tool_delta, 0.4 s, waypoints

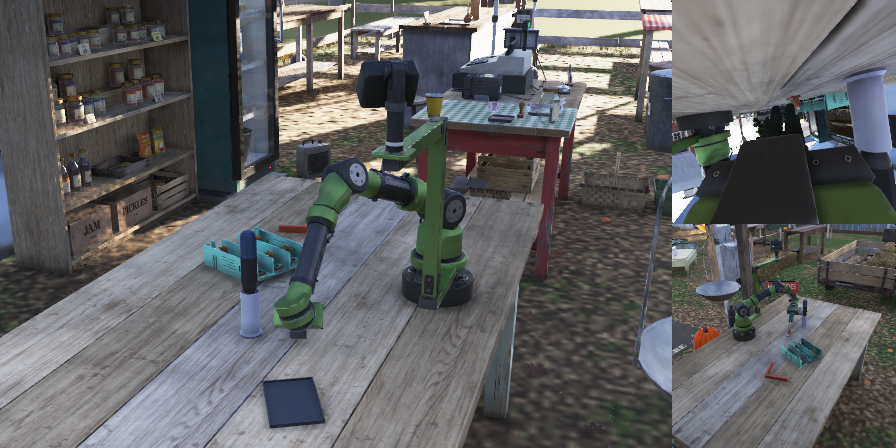R -66 730 1488, 3 51 86, -100 0 3, 8. Camera 771, 0 33 94, 100 -1 0

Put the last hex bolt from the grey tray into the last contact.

R447502516508540505492
